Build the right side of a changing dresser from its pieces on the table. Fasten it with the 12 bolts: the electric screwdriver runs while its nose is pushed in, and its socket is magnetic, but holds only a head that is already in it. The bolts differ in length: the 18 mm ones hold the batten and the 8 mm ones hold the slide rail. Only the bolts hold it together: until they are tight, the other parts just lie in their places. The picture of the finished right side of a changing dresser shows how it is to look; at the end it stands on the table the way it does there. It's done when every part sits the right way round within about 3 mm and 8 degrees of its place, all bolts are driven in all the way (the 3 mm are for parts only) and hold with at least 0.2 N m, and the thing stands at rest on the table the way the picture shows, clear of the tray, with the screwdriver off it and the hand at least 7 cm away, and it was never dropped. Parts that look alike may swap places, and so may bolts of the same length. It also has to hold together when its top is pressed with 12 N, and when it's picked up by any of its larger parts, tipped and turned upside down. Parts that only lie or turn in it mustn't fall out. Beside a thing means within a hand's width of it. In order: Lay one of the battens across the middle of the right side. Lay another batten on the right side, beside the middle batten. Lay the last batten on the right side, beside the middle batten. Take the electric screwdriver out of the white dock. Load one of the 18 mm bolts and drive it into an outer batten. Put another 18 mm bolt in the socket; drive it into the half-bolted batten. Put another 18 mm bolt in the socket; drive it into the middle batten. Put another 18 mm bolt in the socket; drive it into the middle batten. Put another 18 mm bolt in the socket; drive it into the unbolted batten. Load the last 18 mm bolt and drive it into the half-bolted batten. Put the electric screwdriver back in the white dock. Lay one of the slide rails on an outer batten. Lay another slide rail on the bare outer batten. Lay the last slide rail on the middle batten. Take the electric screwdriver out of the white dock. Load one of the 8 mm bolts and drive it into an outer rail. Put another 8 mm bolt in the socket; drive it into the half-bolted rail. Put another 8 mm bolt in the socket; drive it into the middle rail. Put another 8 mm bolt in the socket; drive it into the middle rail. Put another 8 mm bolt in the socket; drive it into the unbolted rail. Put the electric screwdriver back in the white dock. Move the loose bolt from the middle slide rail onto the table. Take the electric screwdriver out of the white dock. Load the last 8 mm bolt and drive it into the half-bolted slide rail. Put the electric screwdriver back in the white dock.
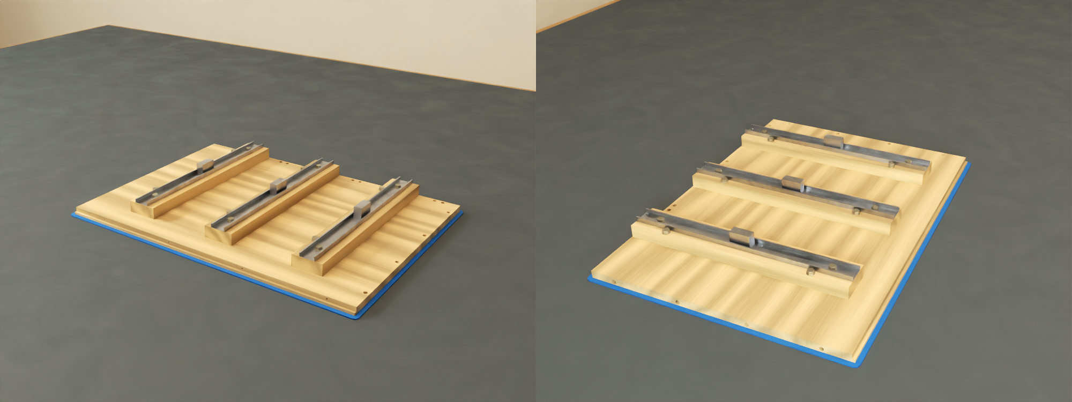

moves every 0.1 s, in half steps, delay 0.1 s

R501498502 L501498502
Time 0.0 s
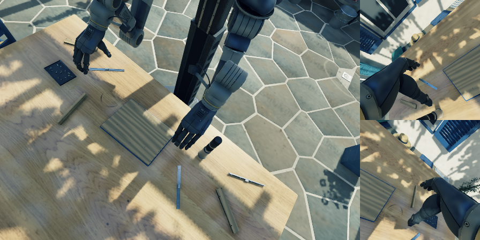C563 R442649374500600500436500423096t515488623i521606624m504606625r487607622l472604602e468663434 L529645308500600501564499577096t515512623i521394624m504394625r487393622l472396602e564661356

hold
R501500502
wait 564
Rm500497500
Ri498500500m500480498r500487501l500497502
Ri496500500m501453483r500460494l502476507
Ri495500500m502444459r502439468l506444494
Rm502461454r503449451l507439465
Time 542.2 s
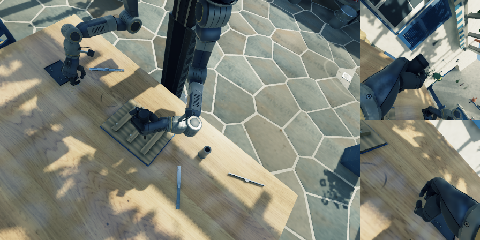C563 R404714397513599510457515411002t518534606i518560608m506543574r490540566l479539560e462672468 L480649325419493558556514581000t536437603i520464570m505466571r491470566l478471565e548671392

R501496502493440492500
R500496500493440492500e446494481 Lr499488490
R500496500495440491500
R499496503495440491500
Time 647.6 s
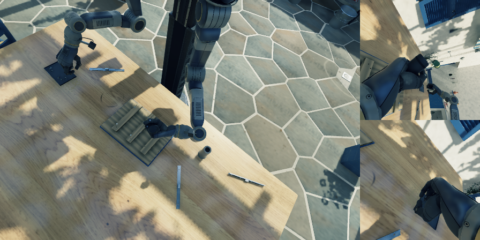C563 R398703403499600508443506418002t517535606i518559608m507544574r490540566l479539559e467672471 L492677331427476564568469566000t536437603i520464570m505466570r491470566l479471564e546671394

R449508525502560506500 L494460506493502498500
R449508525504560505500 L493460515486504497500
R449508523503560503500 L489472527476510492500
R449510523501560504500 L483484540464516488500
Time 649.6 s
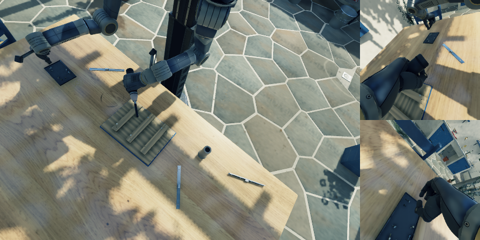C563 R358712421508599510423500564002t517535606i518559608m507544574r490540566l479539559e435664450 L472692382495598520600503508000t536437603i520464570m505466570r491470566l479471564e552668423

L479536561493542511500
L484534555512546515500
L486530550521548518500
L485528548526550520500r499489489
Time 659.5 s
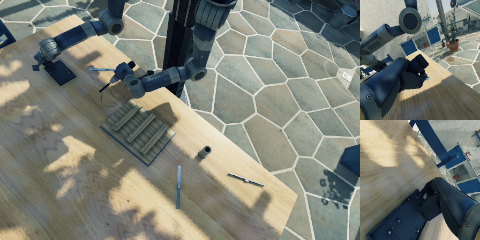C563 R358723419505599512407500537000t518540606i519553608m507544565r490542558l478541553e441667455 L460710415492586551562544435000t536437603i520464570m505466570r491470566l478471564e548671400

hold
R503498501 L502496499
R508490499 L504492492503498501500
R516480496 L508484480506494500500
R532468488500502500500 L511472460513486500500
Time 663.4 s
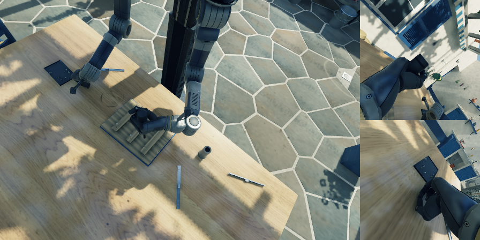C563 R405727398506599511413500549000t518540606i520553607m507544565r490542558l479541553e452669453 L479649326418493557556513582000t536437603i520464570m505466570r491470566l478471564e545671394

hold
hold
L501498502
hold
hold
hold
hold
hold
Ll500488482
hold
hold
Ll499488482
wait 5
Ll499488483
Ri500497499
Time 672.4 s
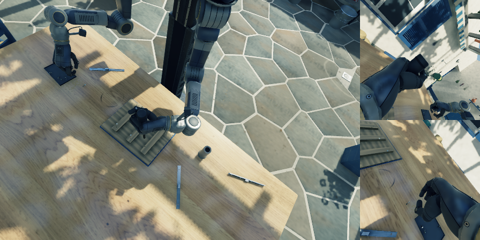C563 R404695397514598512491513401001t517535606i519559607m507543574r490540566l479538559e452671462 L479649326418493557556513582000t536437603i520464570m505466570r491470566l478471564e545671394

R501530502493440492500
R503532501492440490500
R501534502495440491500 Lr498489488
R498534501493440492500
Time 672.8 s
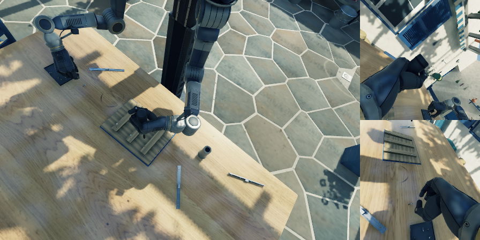C563 R404702397515598514537507407001t517535606i519559607m507543574r490540566l479538559e443668459 L479649326418493557556513582000t536437603i520464570m505466570r491470566l478471564e545671394

R500538500493444492500 Li501492486
R503538501495450493500 Lm501490489
R503530501497464497500
R501520502497478497500
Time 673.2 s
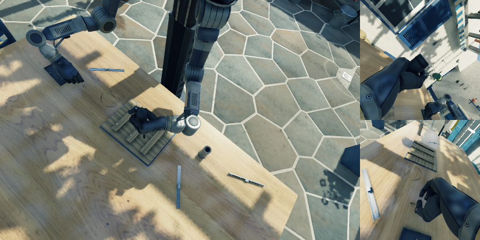C563 R404711397515598516571501430001t517535606i519559607m507543574r490540566l479538559e433664454 L479649326418493557556513582000t536437603i520464570m506466570r491470566l478471564e545671394

R501508504497490499500
R501500502 Ll500489482
Lm500490489
hold
Lr499489489
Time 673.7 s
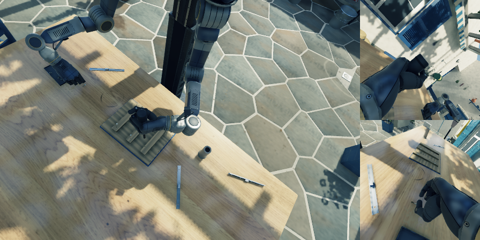C563 R404713397514598516576500435001t517535606i519559607m507543574r490540566l479538559e431663453 L479649326418493557556513582000t536437603i520464570m506466570r491470566l479471564e545671394

Lm499490489
hold
hold
hold
hold
hold
hold
hold
hold
Ll500488483
hold
hold
hold
hold
hold
Ll499488483
Li500492486
Lm500490489
hold
hold
hold
hold
Li501492486r499489489
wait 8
R503506501
R504522501500502500500
R507538502500506500500
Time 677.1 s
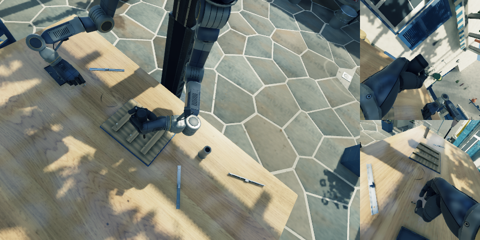C563 R404714397514598516575500434001t517535606i519559607m507543574r490540566l479538559e431663453 L479649326418493557556513582000t536437603i519464570m505466570r491470566l479471564e545671394

R505548502500508500500 Li502492486
R503548501500506500500
R503536501
R501524502
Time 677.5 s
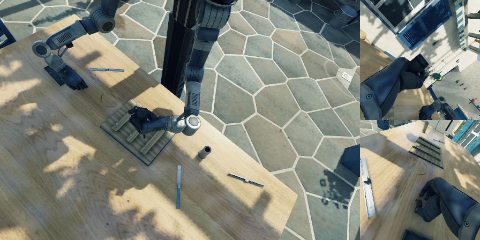C563 R405724397515598516572500431001t517535606i519559607m507543574r490540566l479538559e432663453 L479649326418493557556513582000t536437603i520464570m505466570r491470566l479471564e545671394

R501516502
R501512502
R501508502
Li501492486
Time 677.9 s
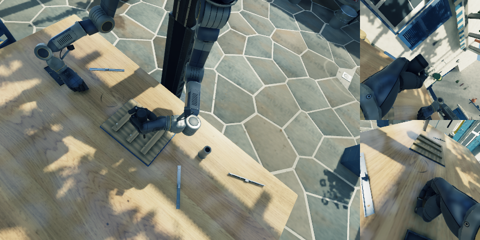C563 R405728397515598515572500431001t518536606i519559607m507543574r490540566l479538559e431663452 L479649326418493557556513582000t536437603i520464570m505466570r491470566l479471564e545671394

Rt500499501
hold
Ri499500501
Rt499499502
Rt499502501i500497501
Rt499504501i500496501 Ll499488484
hold
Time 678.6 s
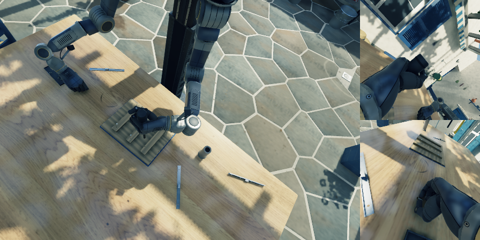C563 R405728396515598515572500431001t518535606i518559607m507543574r490540566l479538559e431663452 L479649326418493557556513582000t536437603i520464570m505466570r491470566l479471564e545671394

R501508504i501496501
Ri501496500
Ri501496500
Rt500502501
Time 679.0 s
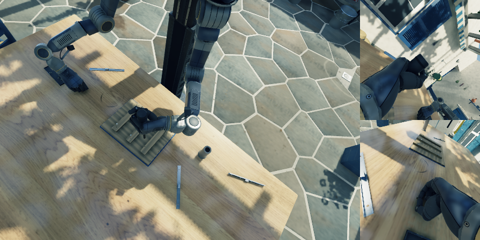C563 R405728396515598515572500431000t518539606i519554607m507543574r490540566l479538559e431663452 L479649326418493557556513582000t536437603i520464570m505466570r491470566l479471564e545671394

Rt500499500i499500500
R501504504t500502499i500498499m500500498r500501498l500501499
R503502503m500500497r500500497l501501498
R503496503i500497499m500500497r500500497l501500497
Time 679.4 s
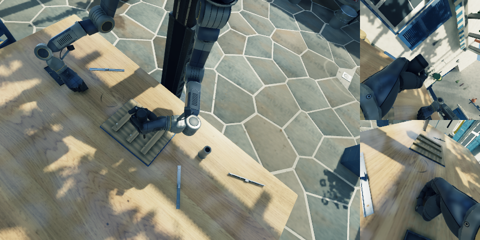C563 R405728396515598515572500431000t518539605i519553607m507543574r490540565l479539559e431663452 L479649326418493557556513582000t536437603i520464570m505466570r491470566l479471564e545671394

R501488504m500500497r500500497l500500497
R501482504m500500497
R501480504t501504498i501496498r500501498l500501499
R501484502t500504498m500500497r500501498l500501499
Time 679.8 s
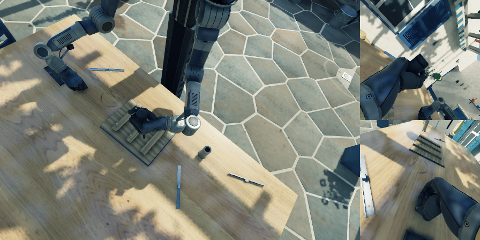C563 R405726397515598515572500431000t518539606i519552607m507543570r490540561l479539556e432663452 L479649326418493557556513582000t536437603i520464570m505466570r491470566l479471564e545671394

Rt500505498i501495498l500501498
Rt500506497i501495497m500500497r500501498 Li500492486
Rt501507497i501494497m500501498r500501498l500501498 Ll499489483
Rt501508496i501493496m500501498r500501498l500501498
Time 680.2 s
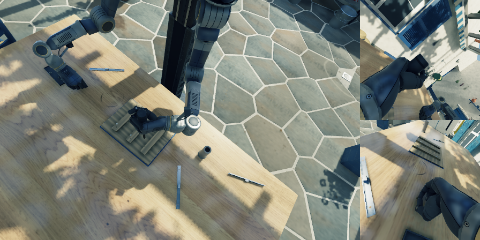C563 R405724397515598515572500431000t518539606i519552608m507543567r490541559l478540554e432663453 L479649326418493557556513582000t536437603i520464570m505466570r491470566l479471564e545671394

Rm500501498r499501498
Rm500501498r499501498 Ll499489483
Rl500500499
Li501492486
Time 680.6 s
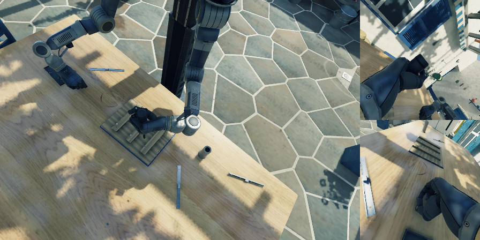C563 R405724397515598515572500431000t518540606i519552608m507545563r490543556l478541551e432663453 L479649326418493557556513582000t536437603i519464570m505466570r491470566l478471564e545671394

R503498501m500500499 L501498504
R504490501500498500500 L500494513495502498500
R510480498502496499500 L500492523489504493500
R525466493502496499500 L498494541478510487500
R544458486503496497500 L495496557467514478500
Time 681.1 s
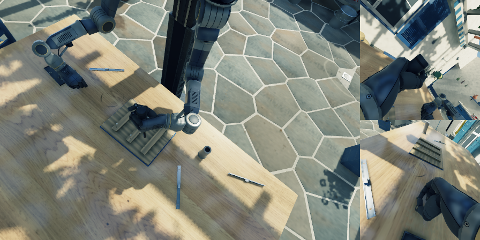C563 R406721396515598516574500432000t518540606i519552608m507545563r490543556l478541551e432663452 L479649329420499560559516579000t536437603i519464570m505466570r491470566l478471564e545671395

R562464478504500494500 L495506568456518473500
R575474471504504494500 L494516572451522471500
R580490469504506494500 L494526577448522468500
R580508467504506494500 L494532579448522468500
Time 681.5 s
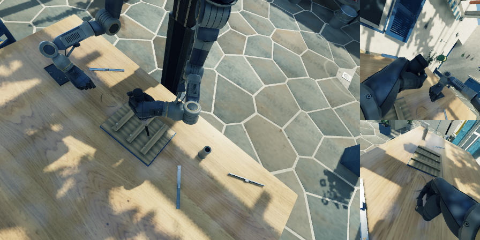C563 R421714390518596519573500432000t518540606i519552608m507545563r490543556l478541551e438666453 L477653344432535565573526563000t536437603i519464570m505466570r491470566l478471564e545672397

R573528472504506494500 L494538583450524467500i502492486r498489488
R562542478502506495500i502492495 L491544586448524468500
R544546486501504496500 L489548587448524468500l500488482
R524544491 L490552589448522468500
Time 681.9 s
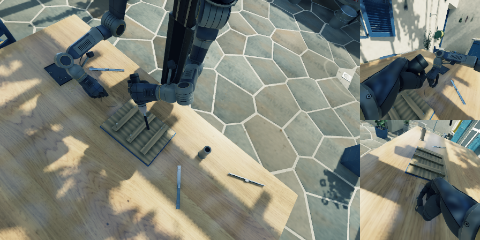C563 R436721384523595522570499429000t518540606i519552608m507545563r490543556l478541551e444668453 L476664362456572553589526538000t536437603i520464570m505466570r491470566l478471564e545671405

R511534496499502498500 L490554589448522468500e515486576
R504520501 L490554589449522470500
R501510502 L491556586452524473500r499489489
R501504502 L493560587457526475500
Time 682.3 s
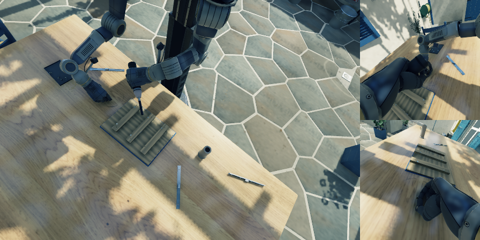C563 R438727383525595521569498428000t518540606i519552608m507545563r490543556l478541551e444667452 L475678381483595526598514513000t536437603i520464570m506466570r491470565l479471564e549668422

L496562582469530486500i501492486
L494562579483536495500
L496566576502544506500
L499568573516548515500
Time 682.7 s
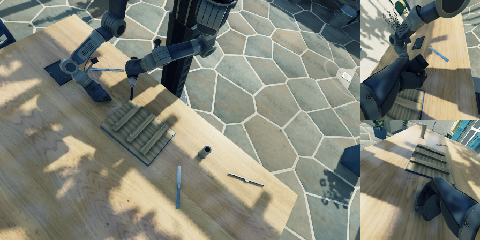C563 R438727383524595521569498428000t518540606i519552608m507545563r490543556l478541551e444667452 L473693399496599510599506485000t536437603i520464570m506466570r491470565l479471564e559663432

L499566568526550518500
L498564565528552520500
L496564559529552521500l499488483
L495562557528550520500
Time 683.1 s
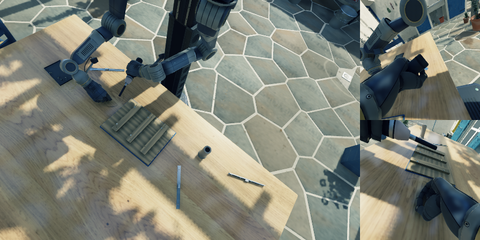C563 R438727383524595521569498428000t518540606i519552608m507545563r490543556l478541551e444667452 L473708415491594532584524451000t536437603i520464570m506466570r491470565l479471564e560664428

L496558548525540516500
L497556537519530512500
L495550521512518509500
L494540506504508505500
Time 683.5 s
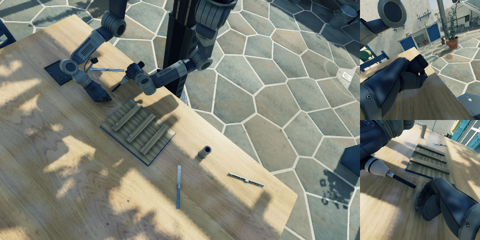C563 R438727383524595521569498428000t518540606i519552608m507545563r490543556l478541551e444667452 L472722425493587549564542435000t536437603i520464570m506466570r491470565l479471564e555669415

L495530498
L496520495
L499512496
L499506498
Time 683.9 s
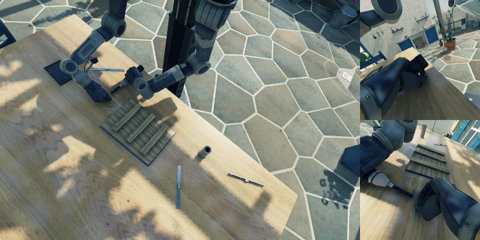C563 R438727383524595521569498428000t518540606i519552608m507545563r490543556l478541551e444667452 L470728425493586550562543434000t536437603i520464570m506466570r491470565l479471564e552670410

L499504498i500492486
hold
Lt498498499
Lt497498499
Lt497497499i501492486
hold
Rt500507496 Lt497497499m500490490
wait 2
Lt497497498
hold
Ll500488484
Lt497497499
Lr499489490
L499500498t497496499
L497498497
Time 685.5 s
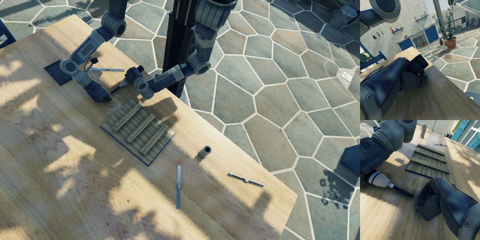C563 R438727383524595521569498428000t518539606i519552608m507545563r490543556l478541551e444667452 L470729425492587549562543434000t535435602i519464570m506466570r491470565l479471564e552670410

L497496497
L497496497t498498499
L497496497t499499499l499489484
L496496495t500499499
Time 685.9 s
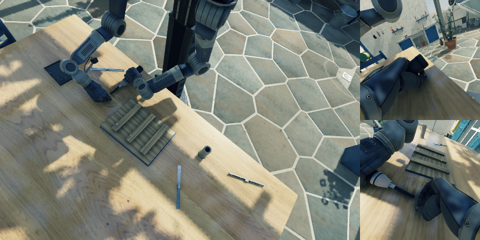C563 R438727383524595521569498428000t518539606i519552608m507545563r490543556l478541551e444667452 L469729424492587549562543434000t534436603i519464570m506466570r491470566l479471564e552671409

L495496493i502492486
L494498494
L494498496
L495498493
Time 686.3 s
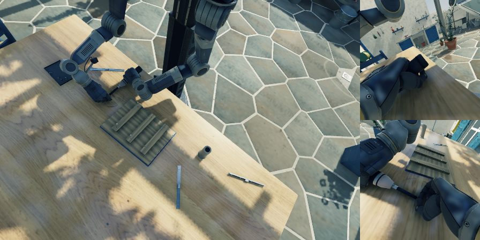C563 R438727383524595521569498428000t518539606i519552608m507545563r490543556l478541551e444667452 L468728423493586550562543435000t536437603i520464570m506466570r491470566l479471564e551671407

L495498491
L493498492m499490490
R503504503 L493498492
L493498492
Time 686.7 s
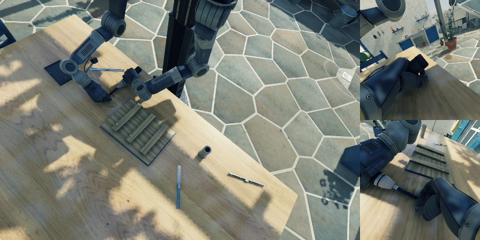C563 R438727383524595521569498428000t517539606i519552608m507545563r490543556l478541551e444667452 L467728423493586550562543435000t536437603i520464570m506466570r491470566l479471564e550671406

L492496490i501492485
Lr498489489
hold
R507502508 L497496492
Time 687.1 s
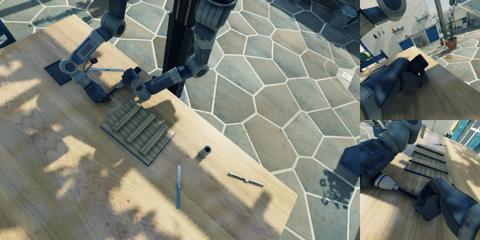C563 R437727382524595521569498428000t517539606i519552608m507545563r490543556l478541551e444667451 L467728422493586550562543435000t536437603i520464570m505466570r491470566l479471564e550671405

Lr499489489
R506500506 L497496492
Rt501507497 L497494492
hold
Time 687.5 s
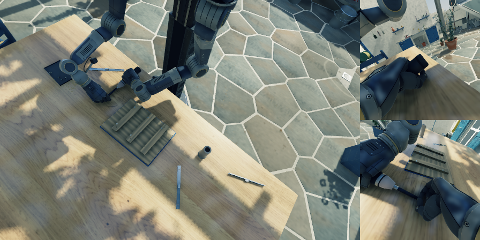C563 R437727382524595521569498428000t517539606i519552608m507545563r490543556l478541551e444667452 L467728422493586550562543435000t536437603i520464570m505466570r491470566l479471564e550671405

R506498506 L500496494
L501496497m500490489
R506502506 L503496501
L503498501
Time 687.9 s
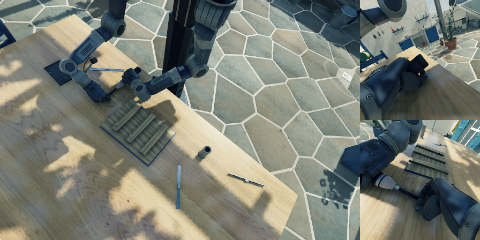C563 R437727382524595521569498428000t517540606i519552608m507545563r490543556l478541551e444667452 L467728422493586550562543435000t536437603i520464570m505466570r491470566l479471564e550671405

Rt501504498i501496497 L503498501
Rt500501500i500499500
Rt500499500i500501500
Rt500497500i500503500 L500496500m500490490
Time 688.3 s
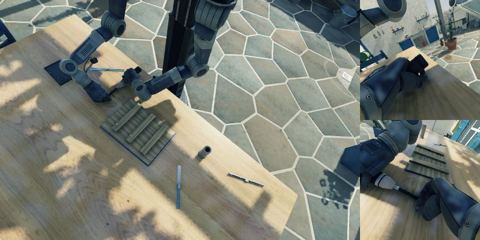C563 R438727383524595521569498428000t517540606i519552608m507545563r490543556l478541551e444667452 L467728422493586550562543435000t536437603i520464570m505466570r491470566l479471564e550671406

Rt500495500i500504500
Rt500495500i499507500m500499502r500499502l500500501 Li500492485
Rt500495501m500499506
Rt500496501i499503500m500498507r500498506l501498505 L503498501
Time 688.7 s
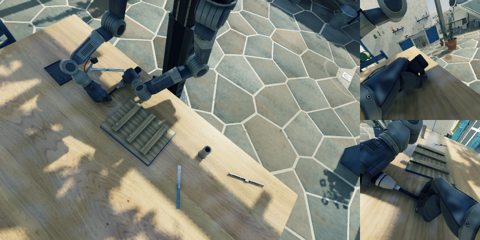C563 R438727383524595521569498428000t517536606i519556608m507545563r490543557l478541551e444667452 L467728422493586550562543435000t536437603i520464570m506466570r491470566l479471564e550671405

Rt501496501m499499507r500499504l501499503
Rm499500506l501498505 Ll499489483
R501498502m500500502r500500502l500499504
R501496502m500500502
